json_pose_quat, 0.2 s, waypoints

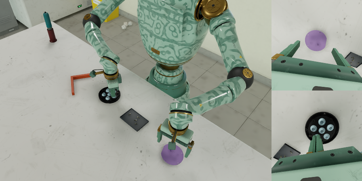R 476 4 790, -1 0 -100, -53 -85 0, 1. L 527 413 823, 0 -1 -100, 18 -98 1, 110. Camera 989 649 1630, -51 -49 -71, -69 72 0
{"right": {"position": [0.476, 0.004, 0.790], "rotation": [0.000, 0.961, -0.276, -0.003], "gripper": 0.001}, "left": {"position": [0.527, 0.413, 0.823], "rotation": [0.006, 0.996, 0.090, 0.000], "gripper": 0.110}}

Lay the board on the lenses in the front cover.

{"right": {"position": [0.475, 0.007, 0.790], "rotation": [0.000, 0.961, -0.276, -0.002], "gripper": 0.005}, "left": {"rotation": [0.006, 0.996, 0.090, -0.001]}}
